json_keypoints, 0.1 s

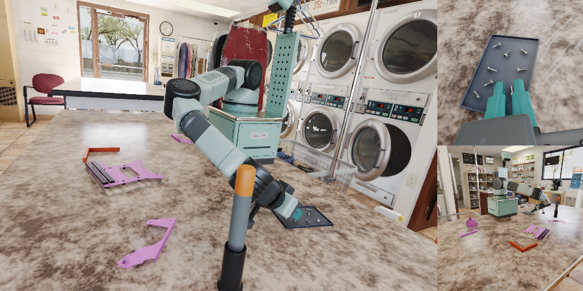R 52 418 38, -80 -16 -58, -19 98 0, 11. Camera 500 835 371, -42 -86 -28, -91 41 10
{"arm": {"points": [147.9, 436.8, 107.9, 55.3, 402.4, 38.0, 49.3, 432.9, 37.9]}}

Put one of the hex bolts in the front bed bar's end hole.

{"arm": {"points": [139.7, 437.1, 96.4, 47.6, 402.3, 26.0, 41.3, 432.7, 26.0]}}
